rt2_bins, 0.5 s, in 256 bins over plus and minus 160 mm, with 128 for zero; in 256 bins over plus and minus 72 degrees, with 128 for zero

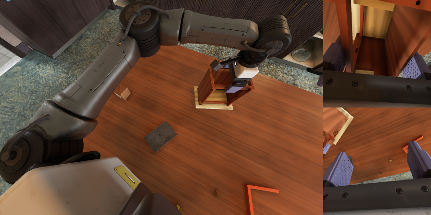R 586 -231 366, 0 0 -100, 0 -100 0, 94. L 576 -8 224, 0 0 -100, 81 59 0, 88. Base. Head 39 69. Camera 201 35 593, 28 23 -93, 63 -78 0

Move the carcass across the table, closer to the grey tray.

0 128 128 128 128 128 128 0 128 128 128 128 128 128 43 105 123 128 128 128
